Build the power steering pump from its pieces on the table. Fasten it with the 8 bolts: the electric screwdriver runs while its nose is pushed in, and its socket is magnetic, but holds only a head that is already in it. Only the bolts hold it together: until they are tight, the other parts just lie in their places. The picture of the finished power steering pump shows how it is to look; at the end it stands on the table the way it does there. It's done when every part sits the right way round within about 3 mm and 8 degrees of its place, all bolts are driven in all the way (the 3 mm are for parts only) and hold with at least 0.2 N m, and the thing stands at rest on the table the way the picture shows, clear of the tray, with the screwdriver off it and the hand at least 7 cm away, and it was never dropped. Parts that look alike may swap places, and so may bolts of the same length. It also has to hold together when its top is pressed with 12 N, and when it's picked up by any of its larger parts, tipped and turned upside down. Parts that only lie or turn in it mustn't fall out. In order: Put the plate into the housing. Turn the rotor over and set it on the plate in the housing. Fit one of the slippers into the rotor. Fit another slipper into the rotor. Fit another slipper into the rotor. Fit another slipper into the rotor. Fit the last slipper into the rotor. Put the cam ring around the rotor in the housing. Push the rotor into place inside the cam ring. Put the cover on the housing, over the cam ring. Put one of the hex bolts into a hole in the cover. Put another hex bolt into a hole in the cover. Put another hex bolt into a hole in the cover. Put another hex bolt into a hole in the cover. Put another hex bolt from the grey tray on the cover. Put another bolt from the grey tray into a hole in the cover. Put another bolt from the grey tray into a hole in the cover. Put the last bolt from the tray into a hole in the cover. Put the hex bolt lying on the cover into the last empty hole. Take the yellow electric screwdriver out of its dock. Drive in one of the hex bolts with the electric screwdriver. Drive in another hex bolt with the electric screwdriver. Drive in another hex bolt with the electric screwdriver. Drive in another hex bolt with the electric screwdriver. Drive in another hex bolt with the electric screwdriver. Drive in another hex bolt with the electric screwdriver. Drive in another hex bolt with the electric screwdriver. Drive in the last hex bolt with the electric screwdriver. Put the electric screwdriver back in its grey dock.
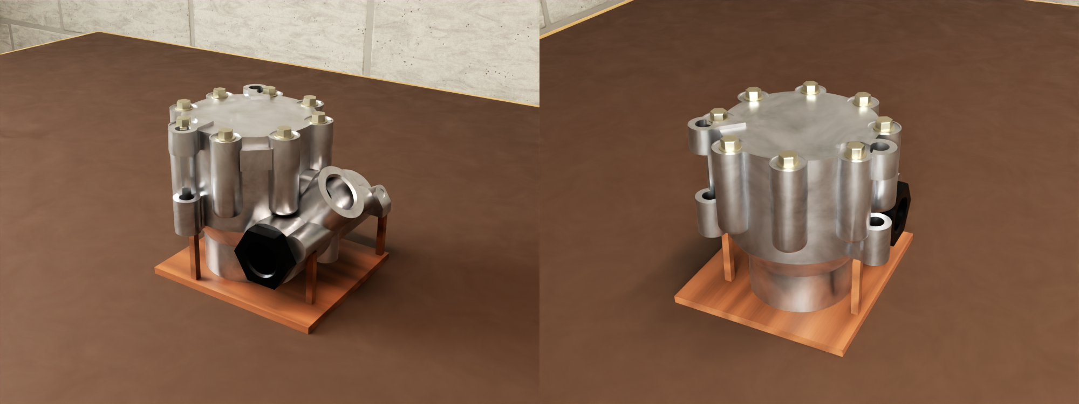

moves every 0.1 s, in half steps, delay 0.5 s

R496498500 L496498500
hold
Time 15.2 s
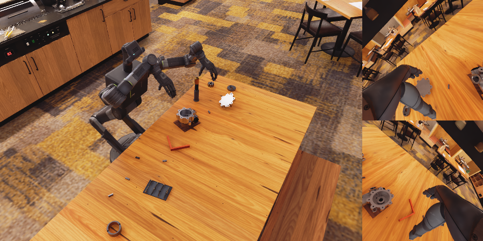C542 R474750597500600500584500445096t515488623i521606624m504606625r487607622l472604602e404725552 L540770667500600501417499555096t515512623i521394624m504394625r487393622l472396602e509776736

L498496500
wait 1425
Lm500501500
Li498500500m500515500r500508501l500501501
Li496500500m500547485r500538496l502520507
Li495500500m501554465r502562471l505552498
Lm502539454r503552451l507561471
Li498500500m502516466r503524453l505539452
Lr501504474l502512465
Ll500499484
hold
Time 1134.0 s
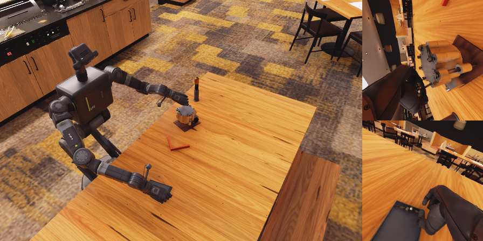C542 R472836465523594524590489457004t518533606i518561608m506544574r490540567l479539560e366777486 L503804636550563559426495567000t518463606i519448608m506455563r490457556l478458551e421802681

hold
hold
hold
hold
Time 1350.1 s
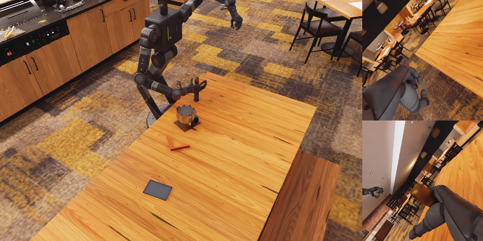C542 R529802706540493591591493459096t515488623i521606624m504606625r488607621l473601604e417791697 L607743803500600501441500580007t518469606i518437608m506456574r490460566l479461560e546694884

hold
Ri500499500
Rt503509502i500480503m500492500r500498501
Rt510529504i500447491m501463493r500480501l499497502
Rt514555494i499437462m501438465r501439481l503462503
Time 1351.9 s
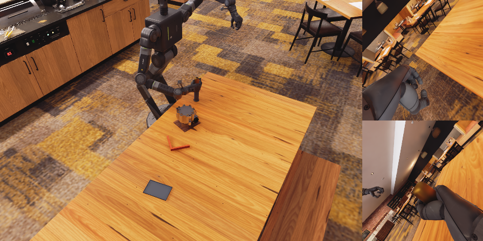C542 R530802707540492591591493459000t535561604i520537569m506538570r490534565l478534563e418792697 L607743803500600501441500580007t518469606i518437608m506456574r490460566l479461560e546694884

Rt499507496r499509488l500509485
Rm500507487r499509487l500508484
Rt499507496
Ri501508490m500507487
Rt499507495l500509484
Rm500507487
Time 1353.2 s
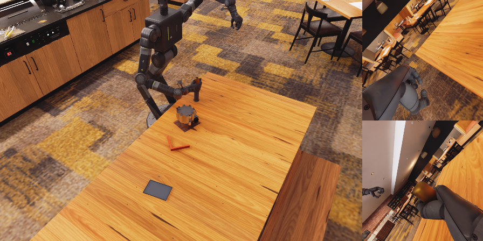C542 R530802707540492591591492459000t535564602i520537569m505537569r491533564l479533562e418792697 L607743803500600501441500580007t518469606i518437608m506456574r490460566l479461560e546694884

hold
hold
Rr500509487
Rm500507486l500509483
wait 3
Rt499508495
Rr499509487
Ri501507489
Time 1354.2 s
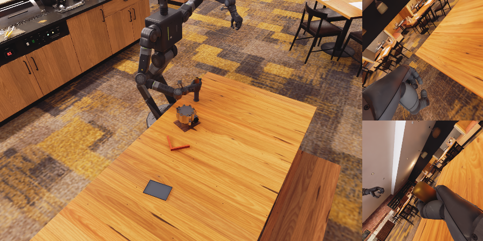C542 R530802707540492591591492459000t535565602i520537568m505537568r491533564l479532561e418792697 L607743803500600501441500580007t518469606i518437608m506456574r490460566l479461560e546694884

hold
Rt498509494
hold
Rm500507486
hold
Ri500508490
Rl499509483
hold
Rt498509493
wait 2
Rm500508487
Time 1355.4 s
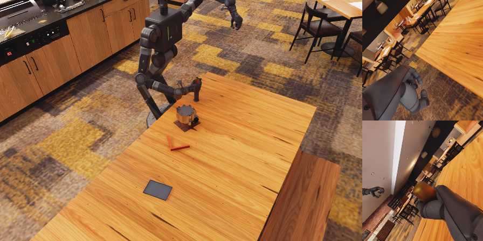C542 R530802707540492591591492459000t534565602i520537568m506537568r491533563l479532561e418792697 L607743803500600501441500580007t518469606i518437608m506456574r490460566l479461560e546694884

Rl499508483
hold
Rt499509494
hold
hold
Rm500509488
Ri500507489
hold
Rt498508494
hold
hold
Rl500509483
hold
Rt499508495
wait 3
Rr499510488l499509483
hold
Ri501508490
hold
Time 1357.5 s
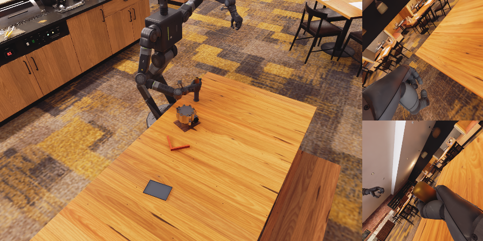C542 R530802707540492591591492459000t534566601i520537568m505537568r491533563l478532561e418792697 L607743803500600501441500580007t518469606i518437608m506456574r490460566l479461560e546694884

Rt498509494
Rm499508488
hold
hold
hold
Rm500508488
hold
hold
hold
hold
hold
Ri500507489
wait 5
Rt498509493
Rm500508487
hold
hold
hold
R498494496
R498488498t498508494e489492487
R498474498
R498462498l499509484
R500444498t499508495
R500434498
R500422500498500502500
R498416500
R498408500e484464455
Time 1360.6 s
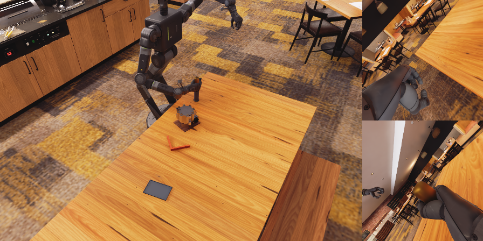C542 R530799707541492591591493459000t534566601i520537568m505537568r491533563l478532560e416790695 L607743803500600501441500581007t518469606i518437608m506456574r490460566l479461560e546694884

R496406496
R491424482500502500500
R484442463t498508495
R475450443500504500500m501508487e475466471
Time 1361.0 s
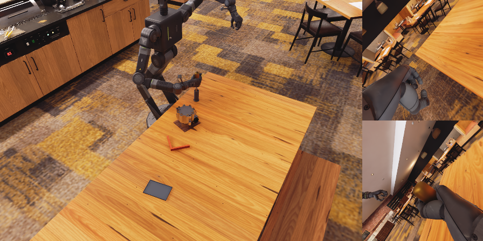C542 R530786707541493591591493459000t535565602i520537568m505537568r491533563l478532560e413786689 L607743803500600501441500580007t518469606i518437608m506456574r490460566l479461560e546694884

R467448430498504500500i501508490
R462454420498506500500
R458466414500506498500m500508487
R454480408500506498500e478492503
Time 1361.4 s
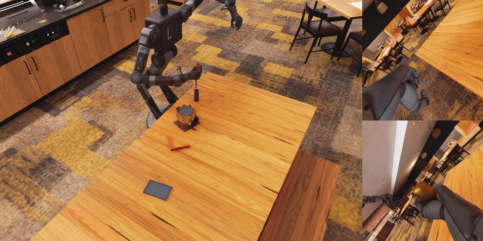C542 R529770705541493591591494458000t535565602i520537568m505537568r491533563l478532560e410779682 L607743803500600501441500580007t518469606i518437608m506456574r490460566l479461560e546694884

R454490408500506498500e485504511
R454496406498506500500e493508512
R454500404498506500500
R454500402498506500500e506502500
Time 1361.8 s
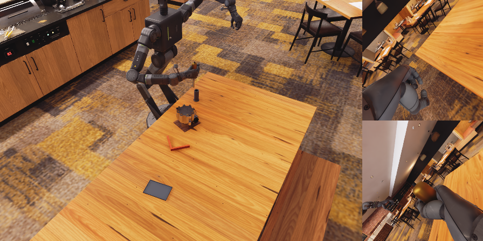C542 R523761691544493589589493455000t534565602i520537568m506537568r491533563l478532560e404773678 L607743803500600501441500581007t518469606i518437608m506456574r490460566l479461560e546694884

R456500402500506500500
R456500402500506500500
R456502404498506500500
R458500412498506500500m499508487e517494481
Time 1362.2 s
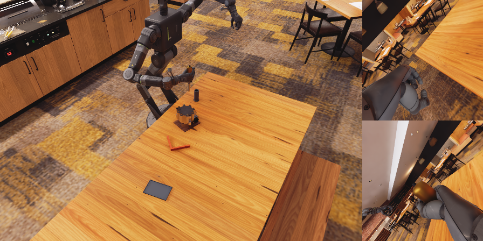C542 R514759673548493587587493451000t534565602i520537568m506537568r491533563l478532560e402773679 L607743803500600501441500580007t518469606i518437608m506456574r490460566l479461560e546694884

R463500426e525504487
R476512451500502500500m499509488
R491522476
R498520494
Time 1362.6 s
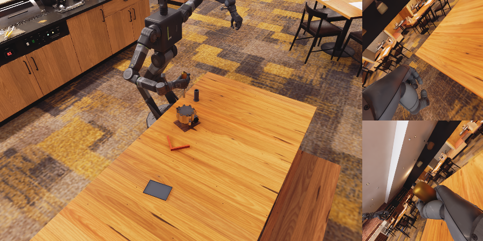C542 R506759654552492585585493447000t534565602i520537568m506536568r491533563l478532560e403772677 L607743803500600501441500580007t518469606i518437608m506456574r490460566l479461560e546694884

R500508500
Ri500507489m500509489l500509484
hold
hold
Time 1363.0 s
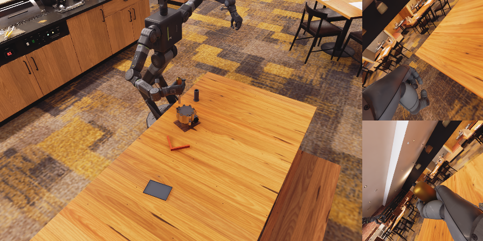C542 R499761641554492584583492445000t534565602i520537568m505536567r491533563l478532560e408773676 L607743803500600501441500580007t518469606i518437608m506456574r490460566l479461560e546694884

hold
Rt499508495
Rr499510489
hold
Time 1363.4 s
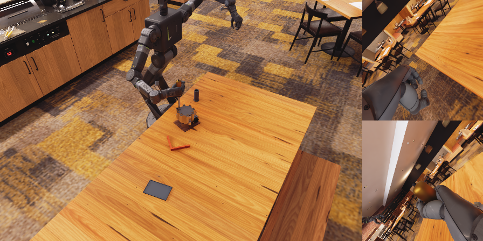C542 R499763640554492584583492445000t535566602i520537568m505536568r491533563l478532560e408774676 L607743803500600501441500580007t518469606i518437608m506456574r490460566l479461560e546694884

Rt499508494i501507489l499509485
hold
hold
Rm500509490
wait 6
Rm500508488
hold
hold
hold
Rt499507495l500509485
hold
hold
hold
hold
hold
Rm500508487
Rl499509485
hold
hold
hold
Rt498506496
Rr500510489
hold
hold
Ri500507489r499510489
Rm500509489
hold
hold
hold
hold
Rl500509486
Rm499509489
hold
hold
Ri501507489l499509486
Rr498510489
hold
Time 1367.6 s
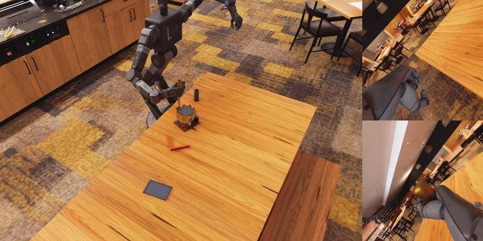C542 R499763640554492584583492445000t535565602i520537568m505536568r491533563l479532560e408774676 L607743803500600501441500580007t518469606i518437608m506456574r490460566l479461560e546694884

Rm500509489
Rt499506496
Rr499510489
Rm500509489
hold
hold
hold
hold
hold
hold
hold
Rl499509485
Rr500510489
hold
Rm500508488
hold
Rr499510489
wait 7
Rl500509485
hold
Rr498510489
hold
Rl499509485
hold
hold
hold
Rr499510489
Rm500508487
Rt499505497
hold
hold
hold
Rm500509489
Rt499506496i500507489
Rr500510489
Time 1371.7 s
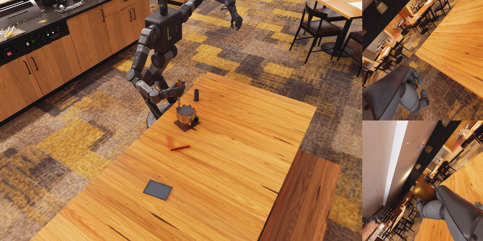C542 R499763640554492584583492445000t535565602i520537568m506537568r491533563l478532560e408774676 L607743803500600501441500580007t518469606i518437608m506456574r490460566l479461560e546694884

hold
hold
hold
hold
hold
hold
Rr499510488
hold
Rm500509490
hold
hold
Rr498510489
hold
hold
Ri501507490
hold
hold
Rr499510489
hold
Rm500508488
hold
hold
hold
hold
hold
hold
Rr500510489
hold
Rm499508488
hold
Rt498507495
Rm500509489r499510489
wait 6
Rr498510489
Rt499506496
Rm500509490
hold
hold
hold
Rr499510489
hold
hold
Ri500507490
hold
hold
hold
Rm500508489
Rt498506497
hold
Rm500508488
Rt499506496r500510489
hold
hold
hold
hold
Rr499510489
Rm500509489
Rt499506495
hold
Ri501507490
hold
hold
Rm500509490
Rr498510489
hold
Rt499505497
hold
hold
hold
Rr499510489
Rt498505497
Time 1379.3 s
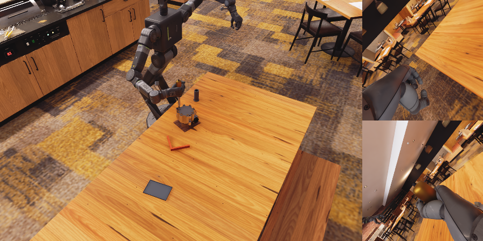C542 R499763640554492584583492445000t535566602i520537568m506537568r490533563l478532560e408774676 L607743803500600501441500580007t518469606i518437608m506456574r490460566l479461560e546694884

R500500500
R500510500
R500518502
R500516502500500500500
R500510502m499508489
R500504500
R500506500t499505497
R500508498502500500500
R500510498
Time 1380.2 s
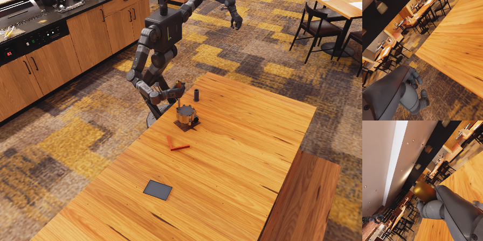C542 R499766640554492584583492445000t535565602i520537568m506537568r490533563l478532560e409775677 L607743803500600501441500580007t518469606i518437608m506456574r490460566l479461560e546694884

R500510498m500508488
R500510500504500500500
R500510500t499502499
hold
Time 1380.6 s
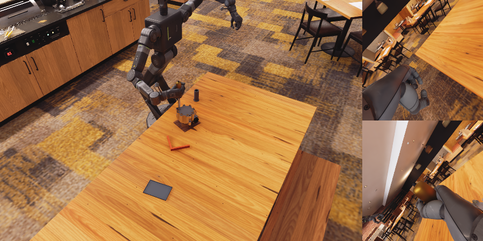C542 R499766641554492584583492445000t535565602i520537568m505537568r491533563l478532560e409775677 L607743803500600501441500580007t518469606i518437608m506456574r490460566l479461560e546694884

R500504502m500509489r500510489
R500506500t499502499
hold
hold
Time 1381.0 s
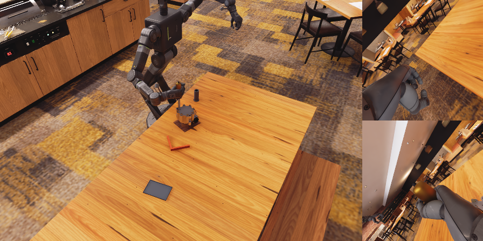C542 R499768640554491584583492445000t535565602i520537568m505536567r491533563l478532560e409775677 L607743803500600501441500580007t518469606i518437608m506456574r490460566l479461560e546694884

Rt499502499r499510489
Rt499501499
hold
Rm500509490
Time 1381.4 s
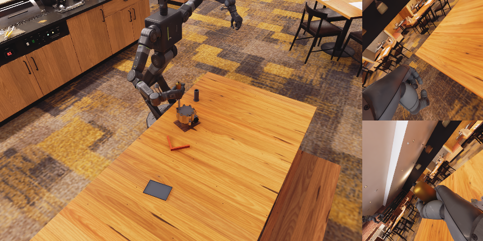C542 R499768640554492584583492445000t535564603i520537568m505536567r491533563l478532560e410775677 L607743803500600501441500580007t518469606i518437608m506456574r490460566l479461560e546694884

Rt499502499
R500506500r498510489
Rt499503498
hold
R500506500t499502499
R500508500
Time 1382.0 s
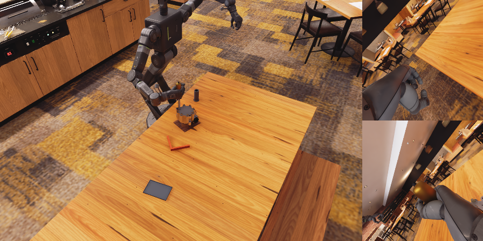C542 R499768640554492584583492445000t535564603i520537568m506536568r491533563l478532560e410775677 L607743803500600501441500580007t518469606i518437608m506456574r490460566l479461560e546694884

hold
hold
Rr499510489
R502506500t499503499
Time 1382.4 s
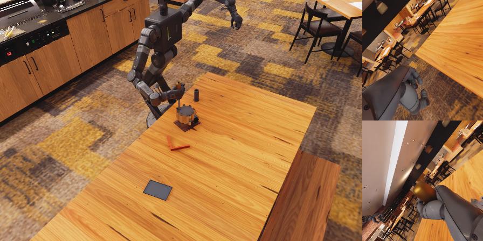C542 R499768640554492584583492445000t535564602i520537568m506537568r490533563l478532560e410775677 L607743803500600501441500580007t518469606i518437608m506456574r490460566l479461560e546694884

Rt499503498
R500506500t499502499
R500506500
R500508500
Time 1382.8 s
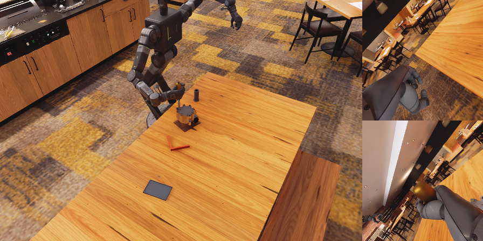C542 R499768640554492584583492445000t535564603i520537568m506537568r491533563l478532560e410776677 L607743803500600501441500580007t518469606i518437608m506456574r490460566l479461560e546694884

Ri500508490
hold
hold
hold
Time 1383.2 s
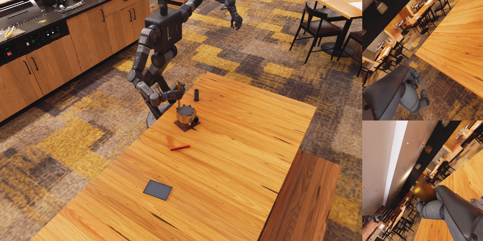C542 R499769640554492584583492445000t535564603i520537568m506537568r491533563l478532560e410776677 L607743803500600501441500580007t518469606i518437608m506456574r490460566l479461560e546694884

R500506500
R500508500t499503498
hold
hold
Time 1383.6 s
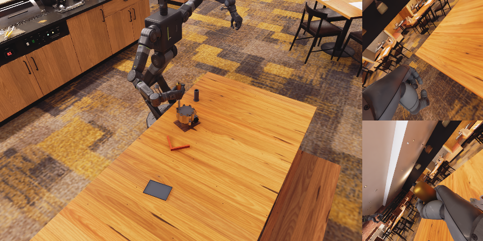C542 R499769640554492584583492445000t535564603i520537568m506537568r491533563l478532560e410776677 L607743803500600501441500580007t518469606i518437608m506456574r490460566l479461560e546694884

Rt499503498
hold
R500506500t499504498
R500508500m500509489
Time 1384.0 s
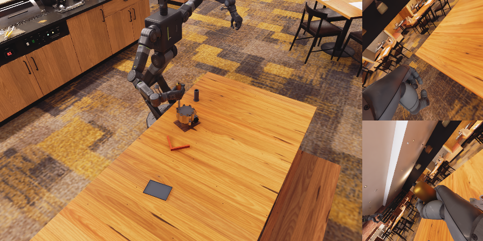C542 R499769640554492584583492445000t535564603i520537568m506537568r491533563l478532560e410776677 L607743803500600501441500580007t518469606i518437608m506456574r490460566l479461560e546694884

Rt499503498
R502506500504502500500t499501499l499509486
hold
hold
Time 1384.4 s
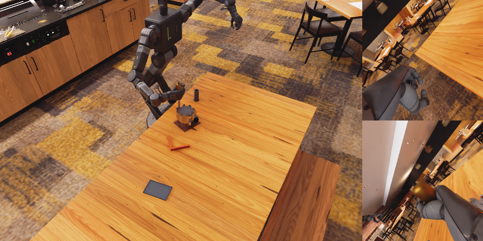C542 R499770641554492584583492445000t535564602i520537568m506537568r491533563l479531560e410776677 L607743803500600501441500580007t518469606i518437608m506456574r490460566l479461560e546694884

R500506500
Re576562546
hold
R502506498i501508491
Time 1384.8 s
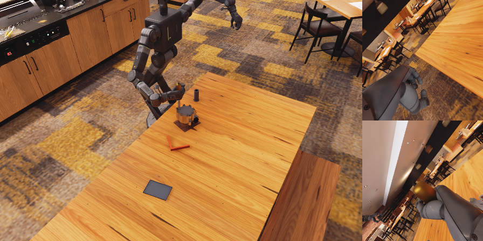C542 R499770641554492584583491445000t535564602i520537568m506537568r491533563l478531560e410776677 L607743803500600501441500580007t518469606i518437608m506456574r490460566l479461560e546694884

R500498500500500502500r499510490
R500492500
R498488498m499508488
R498482498l500510487
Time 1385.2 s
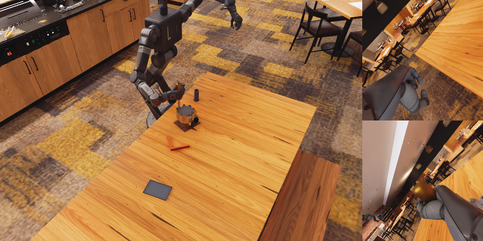C542 R499770640555492583583491445000t535564602i520537568m506537568r491533563l478531560e419783683 L606743803500600501441500580007t518469606i518437608m506456574r490460566l479461560e546694884

R498476498
R500474502
R500476502
R508480496l499509487
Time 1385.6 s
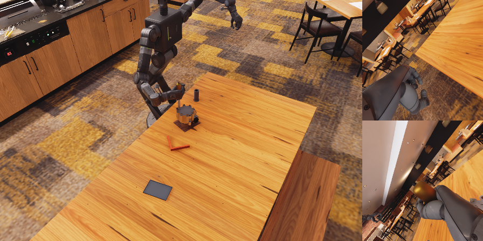C542 R499769640554492584583492445000t535564602i520537568m505537568r491533563l478531560e419783683 L607743803500600501441500580007t518469606i518437608m506456574r490460566l479461560e546694884

R525488483m500509489
R545494470
R562498459
R570498455
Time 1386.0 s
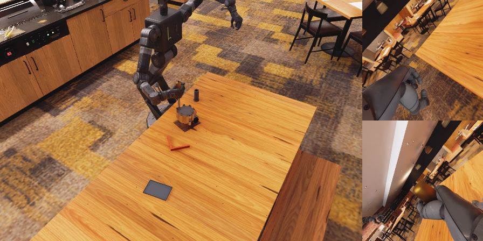C542 R499765640555492583583492445000t535564602i520537568m505536567r491533563l479532560e419783682 L607743803500600501441500580007t518469606i518437608m506456574r490460566l479461560e546694884

R570496455m500509490
R566496461
R558498465
R543506476
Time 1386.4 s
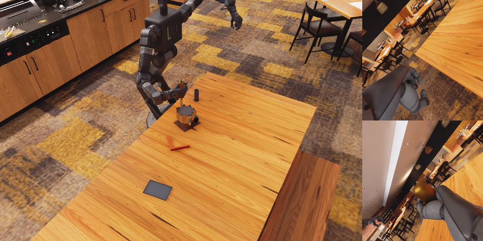C542 R506764635554491583583492445000t535564602i520537568m505536567r491533563l478532560e426780677 L607743803500600501441500580007t518469606i518437608m506456574r490460566l479461560e546694884

R523514487
R506518496
R498512500
R498506502
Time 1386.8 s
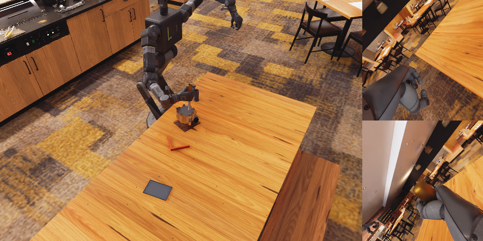C542 R520764627554491584583492445000t535564602i520537568m505536567r491533563l478532560e440773670 L607743803500600501441499580007t518469606i518437608m506456574r490460566l479461560e546694884

R498508502m500509490
R498510502502500500500
R498510500
R500512500504500500500r499510491
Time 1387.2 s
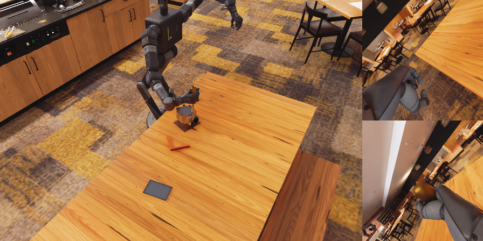C542 R523766625554492583583492445000t535564602i520537568m505536567r491533563l478532560e444771668 L607743803500600501441500581007t518469606i518437608m506456574r490460566l479461560e546694884

R500512500
R500514502l499509488
hold
R500512504
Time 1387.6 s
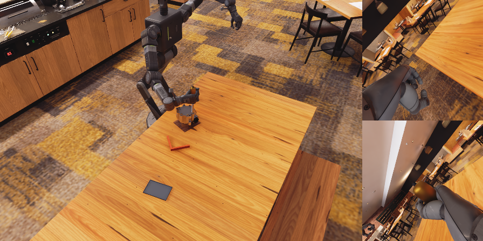C542 R523767625555492583583491445000t535564602i520537568m505537568r491533563l479532560e444771668 L607743803500600501441500580007t518469606i518437608m506456574r490460566l479461560e546694884

R500512502
hold
Rr498510490
R500506500504500498500
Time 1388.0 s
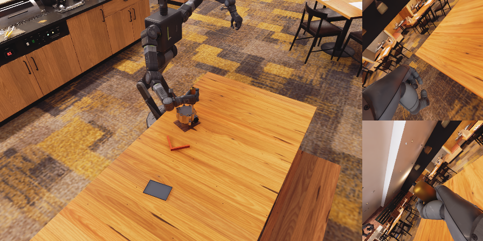C542 R522767625555493583583492445000t535564602i520537568m506537568r491533563l479532560e444771668 L607743803500600501441500581007t518469606i518437608m506456574r490460566l479461560e546694884

hold
R500506500
Rr499510490
hold
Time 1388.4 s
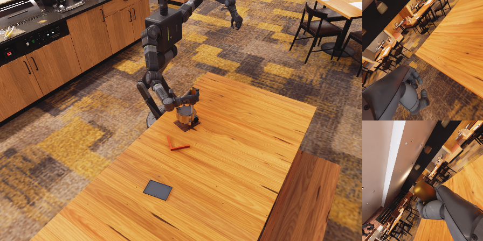C542 R522768626555492583583492445000t535564602i520538568m506537568r491533563l478532560e444771668 L607743803500600501441500580007t518469606i518437608m506456574r490460566l479461560e546694884

Ri500507490
R500508502
hold
hold
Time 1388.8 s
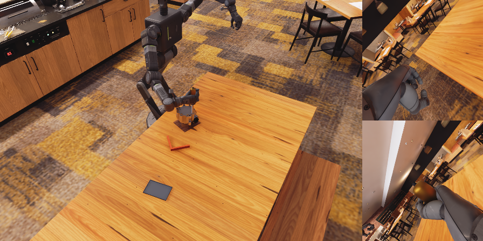C542 R522768625555492583583492445000t535564602i520537568m506537568r490533563l478532560e444771668 L607743803500600501441500580007t518469606i518437608m506456574r490460566l479461560e546694884

R500508500
hold
Rl499509487
hold
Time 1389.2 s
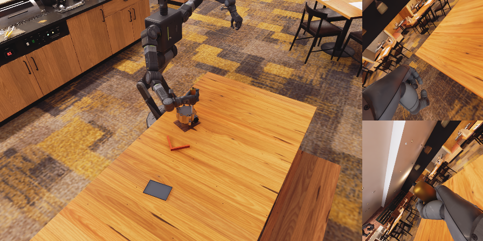C542 R522769626555492583583492445000t535564602i520537568m506537568r491533563l478532560e444771668 L607743803500600501441500580007t518469606i518437608m506456574r490460566l479461560e546694884

R500508500
Rr499510490
hold
hold
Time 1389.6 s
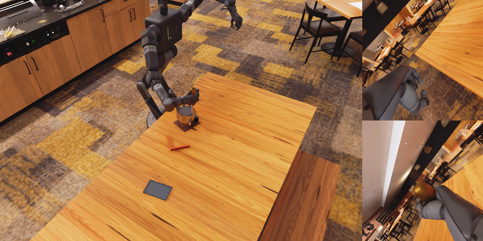C542 R522769625555492583583492445000t535564602i520537568m506537568r491533563l478532560e444771668 L607743803500600501441500580007t518469606i518437608m506456574r490460566l479461560e546694884

R500508502
hold
hold
hold
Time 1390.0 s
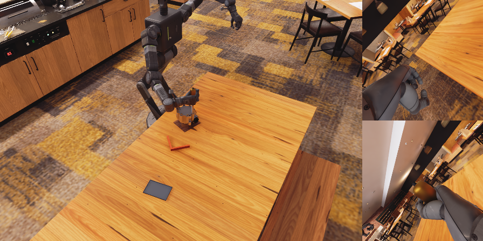C542 R522769625555492583583492445000t535564602i520537568m506537568r491533563l479531560e445771668 L607743803500600501441500580007t518469606i518437608m506456574r490460566l479461560e546694884

R500508502
hold
hold
R500508500
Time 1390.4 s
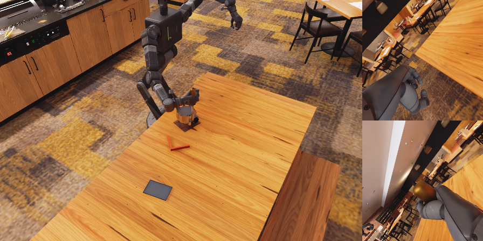C542 R522769625555492583583492445000t535564602i520537568m506537568r491533563l479531560e444771668 L607743803500600501441500580007t518469606i518437608m506456574r490460566l479461560e546694884

R500508500l499510488
hold
hold
R500508500
